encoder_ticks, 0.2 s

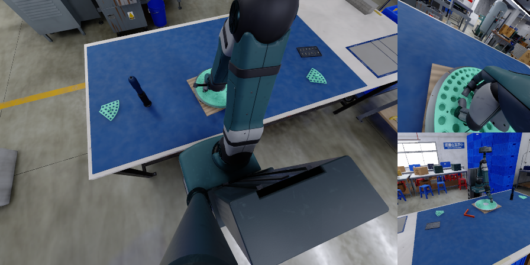R joints 10 18 142 -22 20, 490 -51 29, 14 18 -97, 90 -44 5, 0, tips 18 37 106, 19 57 108, 6 45 63. Torso joints 510. Base. Camera -7 155 676, 34 -12 -93, -33 -95 0
2164,2257,3666,1795,2273,0,18,37,106,19,57,108,6,45,63,510,0,0,2048

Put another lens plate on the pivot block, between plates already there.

2164,2257,3666,1795,2273,4,18,33,107,19,60,107,6,45,63,510,0,0,2048
